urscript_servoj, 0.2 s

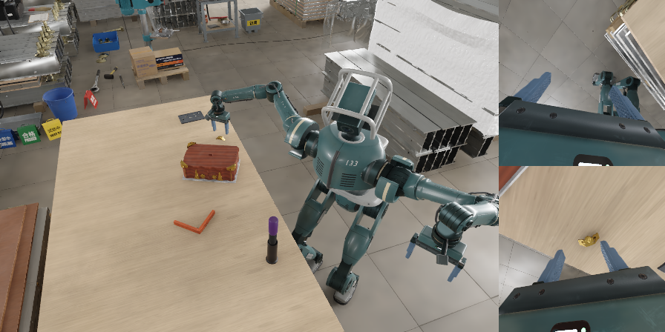R joints 67 127 -87 75 -75 81 -68, 42 -739 77, -5 -1 -100, 26 -97 -1, 68. L joints 155 73 -125 93 -71 116 -160, 365 448 292, 0 0 -100, 0 -100 0, 110. Torso joints 254. Base. Camera 1149 453 1185, -57 -51 -65, -65 76 -2
servoj([1.1770, 2.2196, -1.5211, 1.3052, -1.3165, 1.4060, -1.1934]) # right
rq_move(98) # right
servoj([2.6994, 1.2657, -2.1880, 1.6290, -1.2323, 2.0242, -2.8001]) # left
rq_move(0) # left
set_torso([0.254])
set_base([0.000, 0.000, 0.0000])

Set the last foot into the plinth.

servoj([1.2440, 2.1893, -1.6122, 1.2110, -1.3012, 1.3564, -1.4040]) # right
